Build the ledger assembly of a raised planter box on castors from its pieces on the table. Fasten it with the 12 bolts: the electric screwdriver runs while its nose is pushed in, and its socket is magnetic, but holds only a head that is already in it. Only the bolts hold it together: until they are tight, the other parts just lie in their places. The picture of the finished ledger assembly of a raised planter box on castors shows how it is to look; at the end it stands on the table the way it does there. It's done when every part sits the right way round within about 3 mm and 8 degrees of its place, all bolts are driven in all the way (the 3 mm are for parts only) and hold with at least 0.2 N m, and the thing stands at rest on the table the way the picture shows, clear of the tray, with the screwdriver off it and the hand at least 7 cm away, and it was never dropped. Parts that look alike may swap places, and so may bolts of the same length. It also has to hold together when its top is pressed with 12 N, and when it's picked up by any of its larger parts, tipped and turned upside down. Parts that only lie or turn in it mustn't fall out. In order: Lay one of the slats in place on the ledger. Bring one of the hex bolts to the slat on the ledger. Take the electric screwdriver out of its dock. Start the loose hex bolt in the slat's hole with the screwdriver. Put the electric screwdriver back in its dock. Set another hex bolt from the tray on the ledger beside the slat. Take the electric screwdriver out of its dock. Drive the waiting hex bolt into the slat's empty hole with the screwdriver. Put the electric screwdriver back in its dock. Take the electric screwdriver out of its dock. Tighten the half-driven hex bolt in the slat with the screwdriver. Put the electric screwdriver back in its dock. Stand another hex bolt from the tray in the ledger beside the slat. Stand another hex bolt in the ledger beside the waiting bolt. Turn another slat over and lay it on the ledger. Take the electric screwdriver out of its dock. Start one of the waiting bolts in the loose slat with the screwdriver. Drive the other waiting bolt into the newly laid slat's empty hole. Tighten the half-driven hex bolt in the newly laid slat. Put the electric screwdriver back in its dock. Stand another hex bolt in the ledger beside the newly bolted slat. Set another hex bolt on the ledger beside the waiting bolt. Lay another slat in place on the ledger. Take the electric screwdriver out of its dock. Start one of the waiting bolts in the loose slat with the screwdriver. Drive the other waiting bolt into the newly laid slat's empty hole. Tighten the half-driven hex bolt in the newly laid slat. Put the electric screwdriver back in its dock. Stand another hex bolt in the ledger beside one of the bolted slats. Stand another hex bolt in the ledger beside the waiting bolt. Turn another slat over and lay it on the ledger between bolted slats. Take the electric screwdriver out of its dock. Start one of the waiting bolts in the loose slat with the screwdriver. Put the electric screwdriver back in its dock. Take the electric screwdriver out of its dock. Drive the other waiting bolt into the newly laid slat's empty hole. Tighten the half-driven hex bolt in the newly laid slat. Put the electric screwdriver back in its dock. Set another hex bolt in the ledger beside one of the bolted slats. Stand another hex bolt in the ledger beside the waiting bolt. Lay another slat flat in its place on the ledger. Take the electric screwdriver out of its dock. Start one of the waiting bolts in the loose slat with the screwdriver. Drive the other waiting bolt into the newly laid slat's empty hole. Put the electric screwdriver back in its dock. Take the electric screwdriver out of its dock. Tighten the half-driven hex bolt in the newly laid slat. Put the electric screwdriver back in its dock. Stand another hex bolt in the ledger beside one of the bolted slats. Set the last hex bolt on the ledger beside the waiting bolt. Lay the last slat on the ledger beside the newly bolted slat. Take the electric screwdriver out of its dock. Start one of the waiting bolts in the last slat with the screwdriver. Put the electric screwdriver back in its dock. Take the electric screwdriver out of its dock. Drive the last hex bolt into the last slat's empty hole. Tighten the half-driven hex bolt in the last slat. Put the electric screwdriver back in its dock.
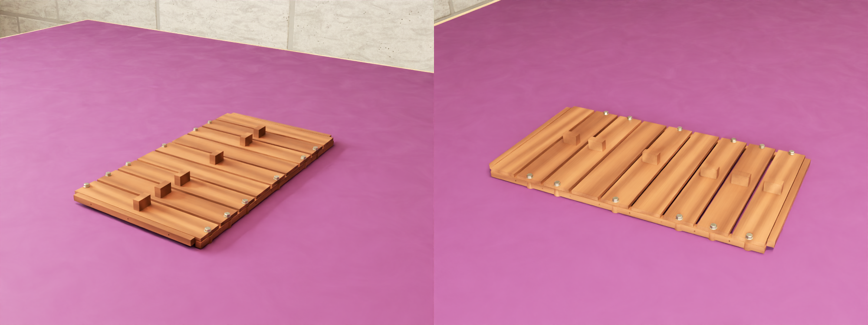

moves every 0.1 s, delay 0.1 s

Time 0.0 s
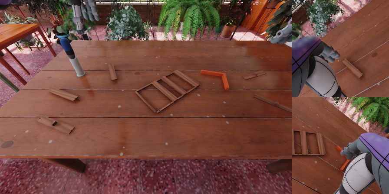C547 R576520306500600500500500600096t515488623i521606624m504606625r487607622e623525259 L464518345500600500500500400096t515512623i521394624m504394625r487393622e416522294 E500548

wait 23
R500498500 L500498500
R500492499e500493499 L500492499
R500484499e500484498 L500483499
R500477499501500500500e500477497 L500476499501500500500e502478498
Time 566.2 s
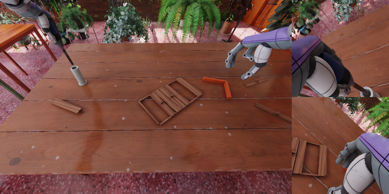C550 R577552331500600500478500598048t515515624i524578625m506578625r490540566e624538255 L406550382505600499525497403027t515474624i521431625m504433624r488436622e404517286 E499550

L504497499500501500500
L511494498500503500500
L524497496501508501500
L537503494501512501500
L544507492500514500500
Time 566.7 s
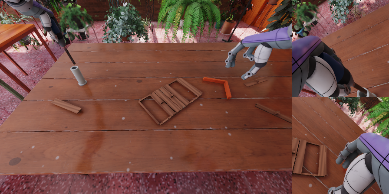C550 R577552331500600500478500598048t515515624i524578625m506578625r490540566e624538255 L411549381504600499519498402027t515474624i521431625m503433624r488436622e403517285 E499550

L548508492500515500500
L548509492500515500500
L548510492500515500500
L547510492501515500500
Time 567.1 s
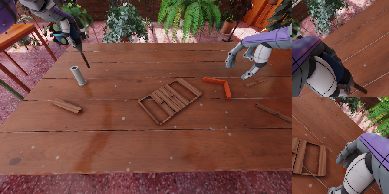C550 R577552331500600500478500598048t515515624i524578625m506578625r490540566e624538255 L428552378503600499501499400027t515474624i521431625m503433624r488436622e403520285 E499550

L547510492501515500500e507504506
L546509493500514500500
L547509493500515501500
L546509494500515501500
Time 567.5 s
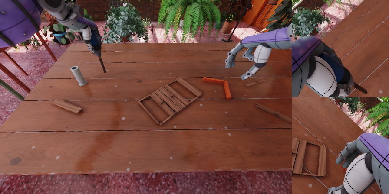C550 R577552331500600500478500598048t515515624i524578625m506578625r490540566e624538255 L448557375502600499479500402027t515474624i521431625m503433624r488436622e406523288 E499550

L547508494501515500500e516503511
L546509493500514500500t503471490
L546509492500514500500
L546510492501514500500
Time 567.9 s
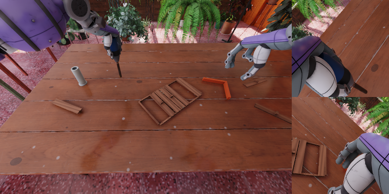C550 R577553331500600500478500598048t515515624i524578625m506578625r490540566e624538254 L469562372500600499458500409027t515474624i521431625m503433624r488436622e413525293 E499550

L547509492501515500500m501507498
L547509493500515501500e525503513
L547509493500515501500
L547509493501515500500
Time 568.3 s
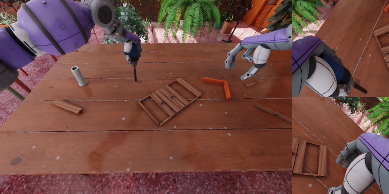C550 R577553331500600500478500598048t515515624i524578625m506578625r490540566e624539255 L489566369500600500439500421027t515474624i521431625m504433624r488436622e423528299 E499550

L548507493501515500500
L545510494501514500500e533504509
L544509494501513500500
L536508494500511500500
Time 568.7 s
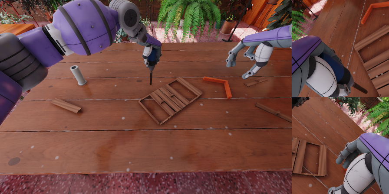C550 R577551331500600500478500598048t515515624i524578625m506578625r490540566e624538255 L511570366498600501421499438027t515474624i521431625m504433624r488436622e437529303 E499550

L526506495500508500500
L515503497501505500500
hold
hold
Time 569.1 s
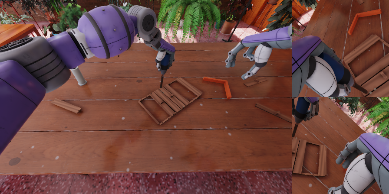C550 R577552331500600500478500598048t515515624i524578625m506578625r490540566e624538255 L523574364498600502414499449027t515474624i521431625m504433624r488436622e446531305 E499550

hold
Lm501507497
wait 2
Lm500507497
hold
L500500499
L500502498
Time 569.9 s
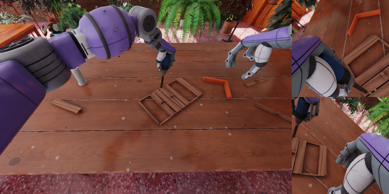C550 R577552331500600500478500598048t515515624i524578625m506578625r490540566e624538255 L523574364498600502414499449027t515474624i521431625m504433624r488436622e446531305 E499550

L500503498
L500504497t502471490
L501504497
L500504498
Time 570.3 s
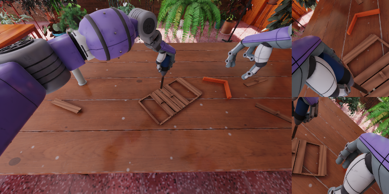C550 R577552331500600500478500598048t515515624i524578625m506578625r490540566e624538255 L524575363498600502414500449027t515474624i521431625m504433624r488436622e446532304 E499550

L500503498
L500503498
L500503499
L500504500
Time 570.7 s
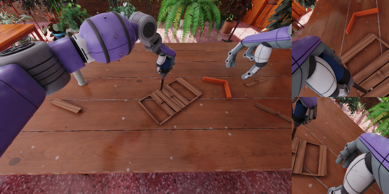C550 R577552331500600500478500598048t515515624i524578625m506578625r490540566e624538255 L524577362498600502414499449027t515474624i521431625m504433624r488436622e445533304 E499550

L500504500t503471490
L500503499
L500499500
hold
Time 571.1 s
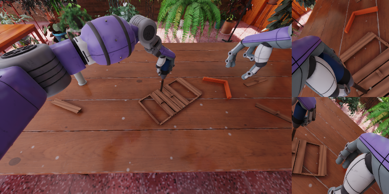C550 R577552331500600500478500598048t515515624i524578625m506578625r490540566e624538255 L524579362498600502414499449027t515474624i521431625m504433624r488436622e445534304 E499550

hold
hold
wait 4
L499501499
L499503499
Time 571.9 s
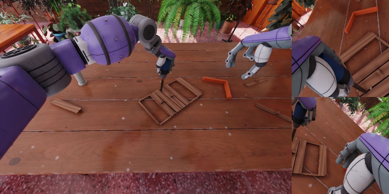C550 R577552331500600500478500598048t515515624i524578625m506578625r490540566e624538255 L524579362498600502414499449027t515474624i521431625m504433624r488436622e445534304 E499550

L499504500
L500504500
L500504500
hold
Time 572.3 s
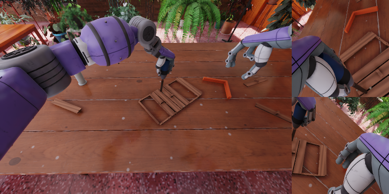C550 R577552331500600500478500598048t515515624i524578625m506578625r490540566e624538255 L524579362498600502414500449027t515474624i521431625m504433624r488436622e445535304 E499550

Li500519494
L499503499
L500503499
hold
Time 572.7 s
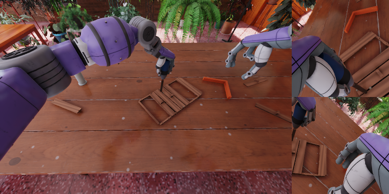C550 R577552331500600500478500598048t515515624i524578625m506578625r490540566e624538255 L524580362498600502414500449027t515474624i521431625m504433624r488436622e445535304 E499550

L500500500
L499497500t504471490
L499495500
L500493500
